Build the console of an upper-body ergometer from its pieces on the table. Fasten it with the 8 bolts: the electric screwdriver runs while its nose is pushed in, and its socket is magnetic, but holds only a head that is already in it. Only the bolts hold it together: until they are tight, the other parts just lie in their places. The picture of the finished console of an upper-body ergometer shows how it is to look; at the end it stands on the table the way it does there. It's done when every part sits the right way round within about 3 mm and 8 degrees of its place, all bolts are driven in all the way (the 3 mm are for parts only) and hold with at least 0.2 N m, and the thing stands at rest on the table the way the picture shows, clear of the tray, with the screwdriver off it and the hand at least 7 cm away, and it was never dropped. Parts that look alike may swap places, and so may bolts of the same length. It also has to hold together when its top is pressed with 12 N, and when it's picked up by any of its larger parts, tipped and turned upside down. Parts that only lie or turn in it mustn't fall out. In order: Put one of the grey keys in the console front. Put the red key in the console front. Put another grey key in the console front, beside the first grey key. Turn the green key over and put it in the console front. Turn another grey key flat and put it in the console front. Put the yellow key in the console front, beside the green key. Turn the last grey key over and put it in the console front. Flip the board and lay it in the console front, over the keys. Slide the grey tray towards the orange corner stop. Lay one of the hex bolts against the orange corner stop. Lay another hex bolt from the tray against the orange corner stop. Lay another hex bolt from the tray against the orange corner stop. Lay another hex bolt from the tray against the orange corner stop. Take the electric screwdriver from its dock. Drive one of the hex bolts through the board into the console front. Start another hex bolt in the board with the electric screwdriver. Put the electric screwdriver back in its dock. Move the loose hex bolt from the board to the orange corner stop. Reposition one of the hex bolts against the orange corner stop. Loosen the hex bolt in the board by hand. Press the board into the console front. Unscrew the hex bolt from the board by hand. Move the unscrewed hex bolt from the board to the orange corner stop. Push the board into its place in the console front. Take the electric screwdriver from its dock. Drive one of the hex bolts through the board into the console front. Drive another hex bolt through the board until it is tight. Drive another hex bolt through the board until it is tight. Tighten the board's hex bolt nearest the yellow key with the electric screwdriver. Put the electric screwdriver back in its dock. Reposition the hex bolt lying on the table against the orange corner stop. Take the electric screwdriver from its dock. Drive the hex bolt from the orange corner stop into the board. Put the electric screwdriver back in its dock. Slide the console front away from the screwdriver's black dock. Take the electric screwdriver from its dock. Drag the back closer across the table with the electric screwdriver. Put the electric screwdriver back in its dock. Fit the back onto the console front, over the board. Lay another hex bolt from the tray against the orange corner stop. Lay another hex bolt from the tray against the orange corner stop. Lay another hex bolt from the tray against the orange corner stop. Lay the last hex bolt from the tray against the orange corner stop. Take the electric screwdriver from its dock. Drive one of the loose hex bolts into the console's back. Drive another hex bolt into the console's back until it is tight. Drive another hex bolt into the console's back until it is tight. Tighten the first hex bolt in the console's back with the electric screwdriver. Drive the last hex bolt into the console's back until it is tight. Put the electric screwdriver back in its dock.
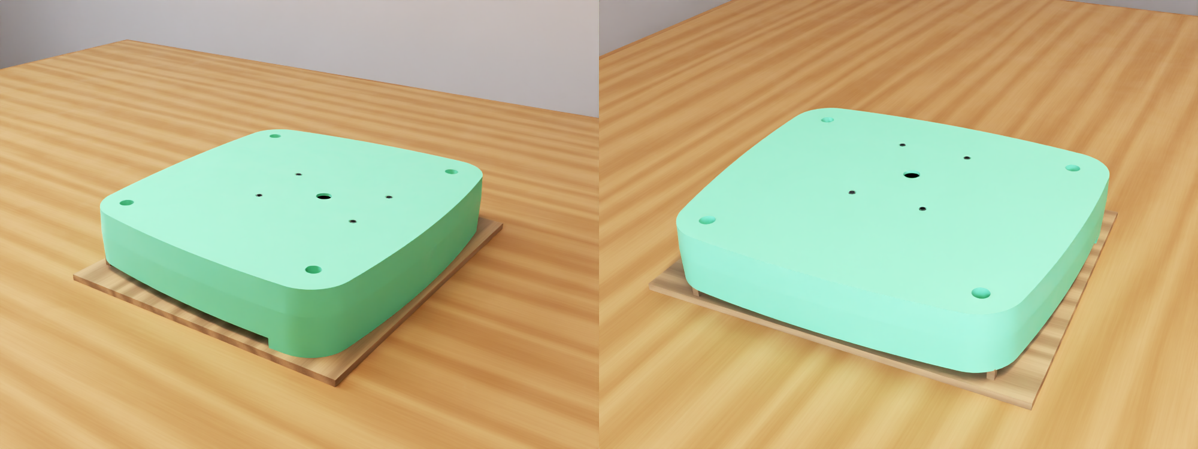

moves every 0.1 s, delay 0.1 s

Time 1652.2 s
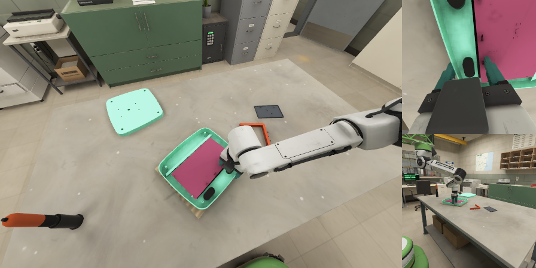C556 R528644302499600500425499567070e608554295 E480556

hold
hold
hold
hold
hold
